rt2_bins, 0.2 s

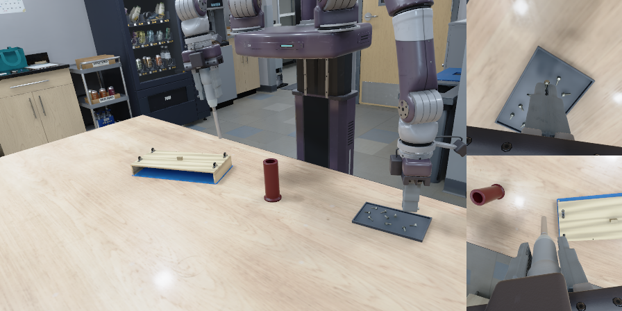R 448 45 276, -4 10 -99, 49 -86 -11, 35. L 318 542 46, 0 0 -100, 86 50 0, 2. Base. Camera 1031 804 487, -59 -70 -39, -73 67 -10

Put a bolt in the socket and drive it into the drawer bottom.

0 129 110 129 148 136 113 255 131 117 148 125 128 139 254 128 128 128
